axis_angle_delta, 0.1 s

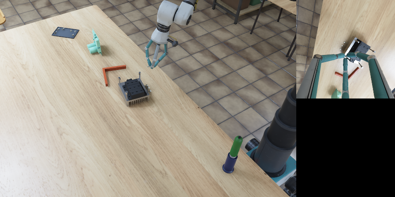R 439 -540 160, 22 -4 -98, 96 -18 22, 7, tips 0 -9 198, 9 5 199, -9 5 199. Base. Camera 1104 427 1141, -38 -58 -72, -84 54 1

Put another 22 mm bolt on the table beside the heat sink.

position: 0.0 0.0 -0.1; rotation: 0.99 0.16 0.02 0.2; gripper: 0.0; thumb: 0.0 0.2 -0.1; index: -0.2 -0.1 -0.1; middle: 0.4 -0.1 -0.2
base: 0.0 2.5 0.0
